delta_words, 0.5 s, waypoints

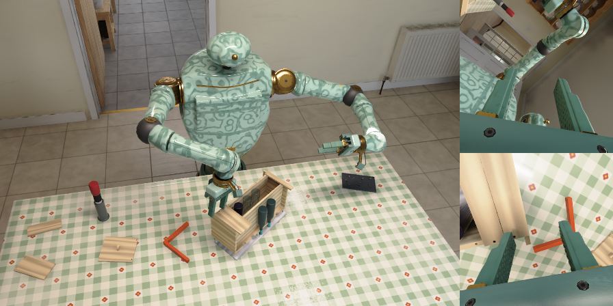R -33 1097 923, -14 98 -16, -62 -21 -76, 52. L 363 986 1129, -98 0 -18, 9 -86 -49, 44. Base. Camera 1318, 1 67 74, 100 -1 0

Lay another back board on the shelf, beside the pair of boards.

R left 115 up 1 near 16 tipaway 4 ccw 6 tipright 2 open 12 L right 0 tipaway 0 B500500500
